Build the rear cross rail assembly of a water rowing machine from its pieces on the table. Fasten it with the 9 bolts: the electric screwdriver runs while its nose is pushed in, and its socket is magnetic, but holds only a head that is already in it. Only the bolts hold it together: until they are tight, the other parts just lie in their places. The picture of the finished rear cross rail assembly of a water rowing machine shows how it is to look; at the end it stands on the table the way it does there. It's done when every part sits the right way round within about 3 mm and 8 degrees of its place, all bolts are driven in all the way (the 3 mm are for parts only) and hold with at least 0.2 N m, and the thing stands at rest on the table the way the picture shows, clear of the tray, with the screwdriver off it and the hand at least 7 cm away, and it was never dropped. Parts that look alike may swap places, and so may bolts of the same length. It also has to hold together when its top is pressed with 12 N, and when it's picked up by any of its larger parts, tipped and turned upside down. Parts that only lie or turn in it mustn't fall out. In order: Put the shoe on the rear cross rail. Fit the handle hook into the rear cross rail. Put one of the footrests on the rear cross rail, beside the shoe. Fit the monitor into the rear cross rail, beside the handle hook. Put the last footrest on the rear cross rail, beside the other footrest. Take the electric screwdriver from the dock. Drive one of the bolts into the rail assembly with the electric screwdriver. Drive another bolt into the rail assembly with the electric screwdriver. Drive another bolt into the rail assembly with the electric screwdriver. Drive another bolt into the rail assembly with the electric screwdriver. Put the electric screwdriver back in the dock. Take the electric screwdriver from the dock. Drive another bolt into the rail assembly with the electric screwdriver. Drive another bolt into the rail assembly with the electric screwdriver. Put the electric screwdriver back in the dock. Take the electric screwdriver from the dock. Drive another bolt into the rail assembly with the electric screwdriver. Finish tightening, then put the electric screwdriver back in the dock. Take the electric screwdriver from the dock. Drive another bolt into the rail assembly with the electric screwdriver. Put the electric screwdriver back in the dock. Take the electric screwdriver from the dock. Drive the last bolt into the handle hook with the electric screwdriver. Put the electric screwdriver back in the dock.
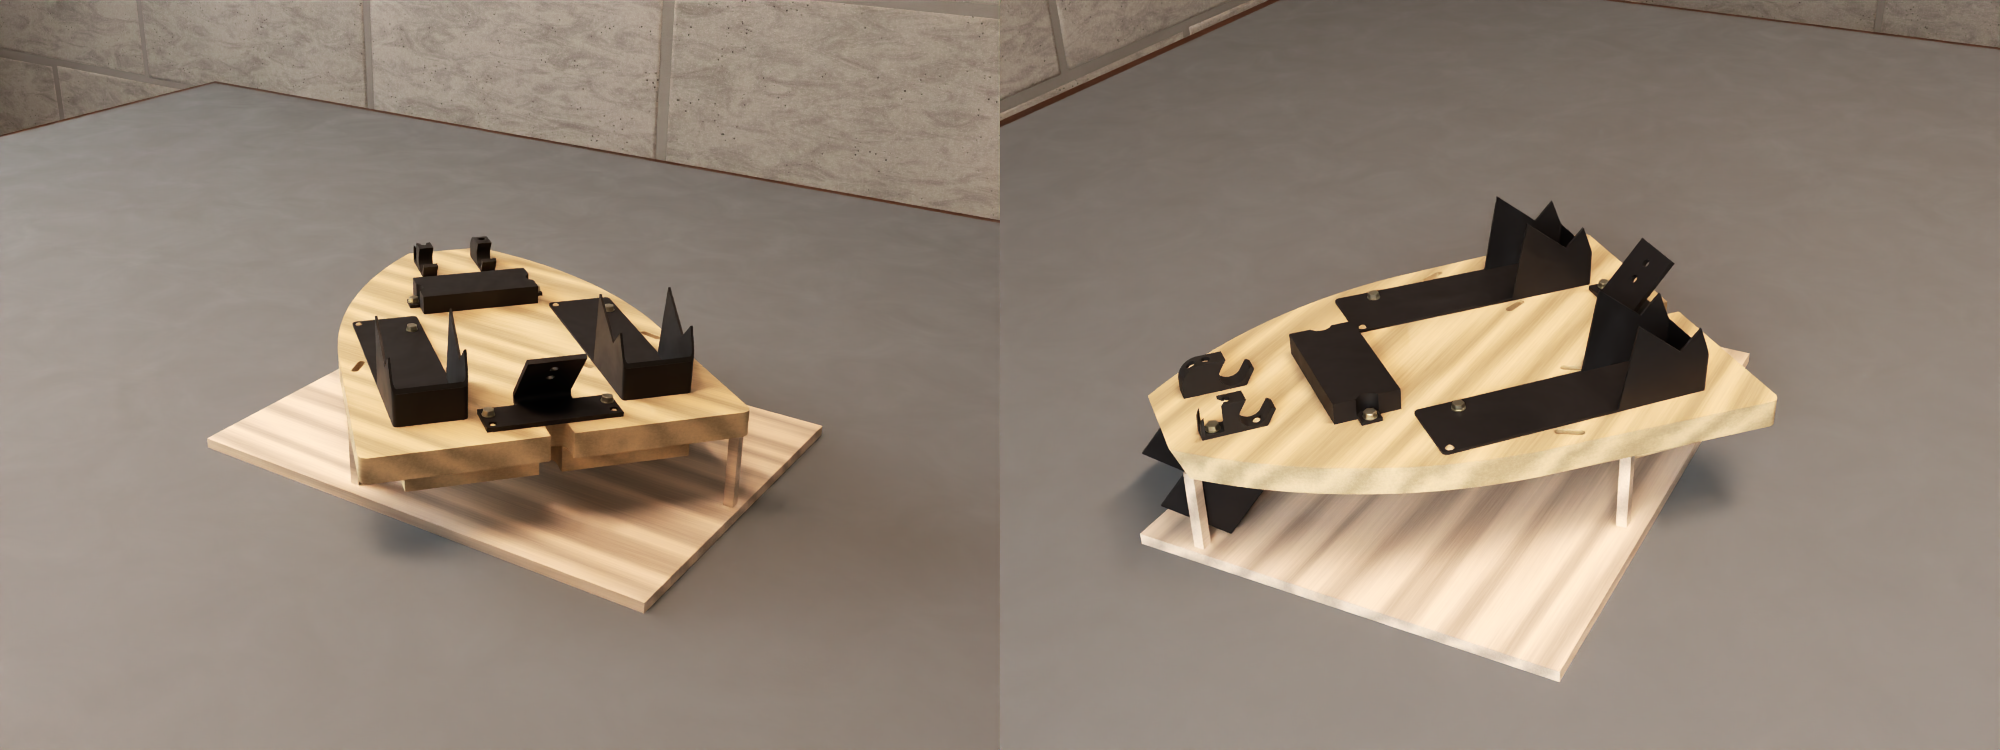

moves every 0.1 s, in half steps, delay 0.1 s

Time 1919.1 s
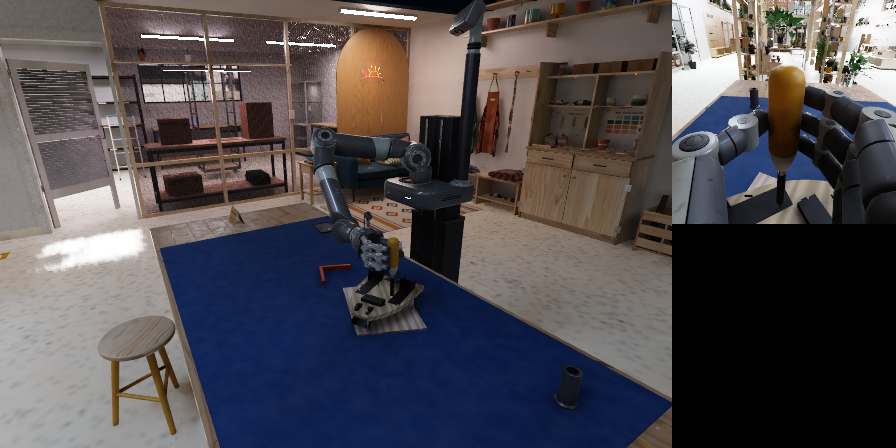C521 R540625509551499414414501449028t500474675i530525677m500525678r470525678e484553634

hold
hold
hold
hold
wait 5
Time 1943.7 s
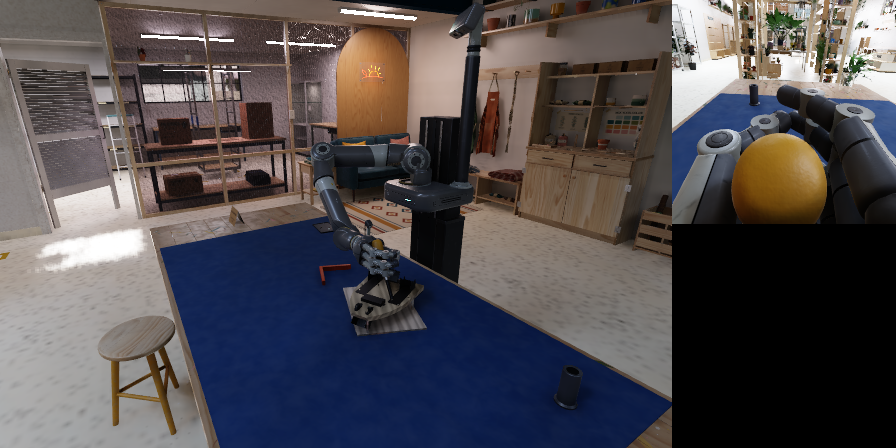C521 R541631508551497414414500449000t500496674i530501676m500513681r470500676e482569640

R502496493t500504498i500502501m500489496r500502501
R504496492497500500500t500506497i500500501m500487495r500500501
R504496492i500499500r500499500
R504496492497500500500t500505497m500488495
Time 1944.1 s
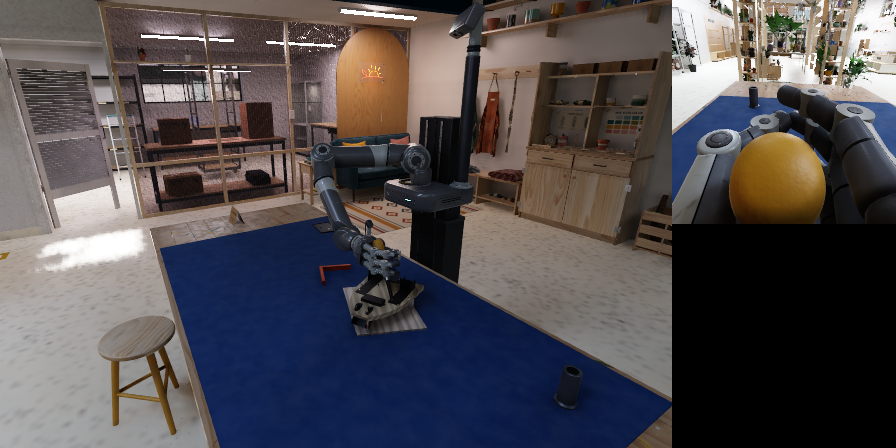C521 R542630507551496414414500449000t500496674i530502676m500513680r470502676e482570639

R506496492t500503499i500501500m500490496r500502500
R508494491499500498500i500502500
R507494489497500497500t500505498i500501500m500488496r500501500
R505496488496500498500t500507496i500499499m500487495r500498499
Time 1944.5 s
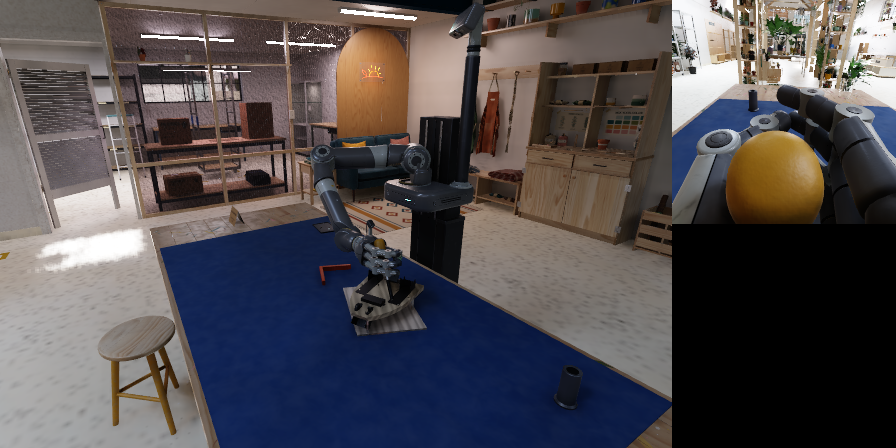C521 R543629506551494414414500449000t500495674i530502676m500513680r470502676e482571638

R507496489496500498500t500508496i500498499
R507494489
R507494489497500497500t500509496i500498499m500486494r500498499
R508496491t500508496
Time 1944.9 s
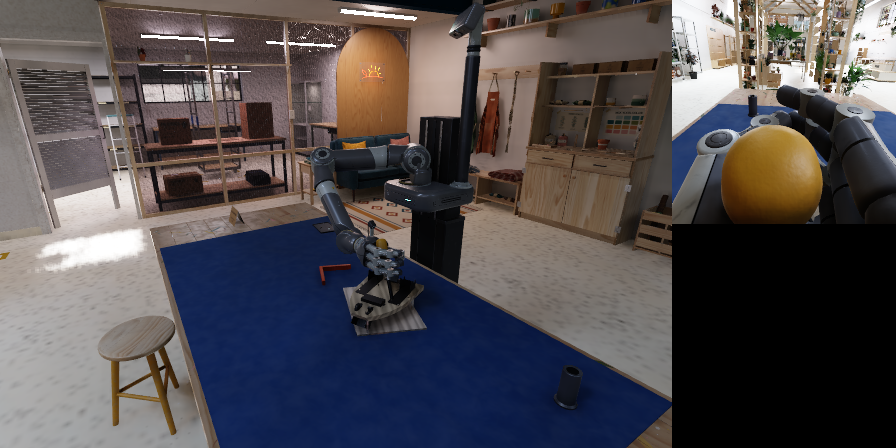C521 R544628503551492414414500449000t500496674i530501676m500513681r470501675e482573636

R508496491496500498500i500499500m500487495r500499500
R507494489t500507497r500500501
R505496488497500500500i500501501r500501501
R505496488496500498500t500504499i500502501m500489496r500502501
